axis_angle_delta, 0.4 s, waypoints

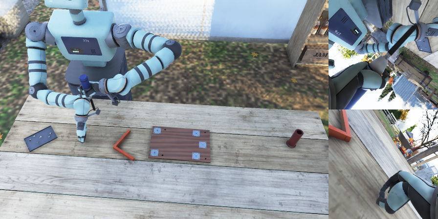R 506 45 776, 1 -11 -99, 100 1 1, 0, tips 15 33 90, 16 44 91, 6 37 57. L 485 86 1098, 62 -78 -10, 78 61 13, 0, tips 31 -55 85, 16 -29 60, 5 -28 60. Base. Camera 1201 517 1905, -63 -5 -77, -7 100 0

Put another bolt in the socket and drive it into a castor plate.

right position: -2.2 0.6 1.9; rotation: -0.51 0.01 0.86 10.1; thumb: 0.0 0.2 -0.1; index: 0.0 -0.2 -0.1; middle: 0.0 0.0 0.0
left position: 0.0 0.0 0.1; rotation: 0.79 0.61 0.02 0.3; thumb: -0.2 -0.8 -0.5; index: 0.1 -0.7 -1.8; middle: 0.1 -0.9 -1.3
